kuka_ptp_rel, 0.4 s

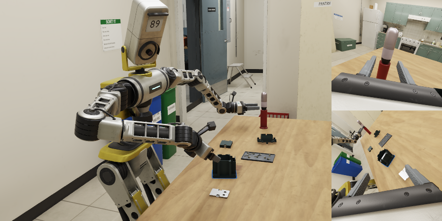R joints 82 76 -96 112 -40 47 -47, 394 -173 201, 9 84 -53, 84 -35 -42, 99. L joints 50 81 -116 50 99 57 -154, 394 756 136, 94 35 0, 35 -94 0, 58. Torso joints 399. Base. Camera 789 -1313 667, -42 87 -25, 90 42 -6

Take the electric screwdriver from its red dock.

R: PTP_REL {A1 0.12, A2 0.06, A3 0.05, A4 0.08, A5 -0.03, A6 0.08, A7 0.16}
L: PTP_REL {A1 5.16, A2 -3.42, A3 -7.53, A4 -4.86, A5 1.98, A6 -0.30, A7 2.80}
SET_torso({t1 -1.0})
